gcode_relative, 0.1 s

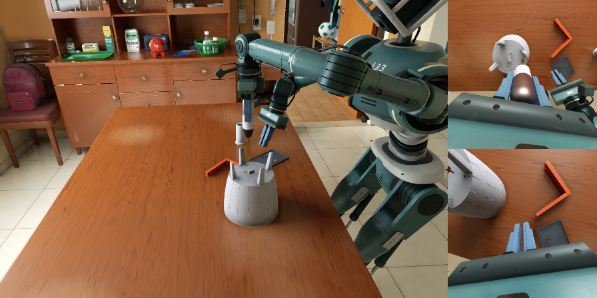R 427 -71 146, 34 19 -92, 44 -90 -2, 6. L 498 71 321, -1 0 -100, -23 -97 1, 36. Base. Camera 595 1004 716, -2 -88 -48, -100 3 -3

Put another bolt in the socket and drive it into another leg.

T1 G91 G1 X-3.8 Y-8.6 Z-4.5 A-1.5 B4.2 C-4.5 S8.1
T2 G91 G1 X1.6 Y-1.0 Z-1.9 A0.1 B0.1 C-2.2 S0.4
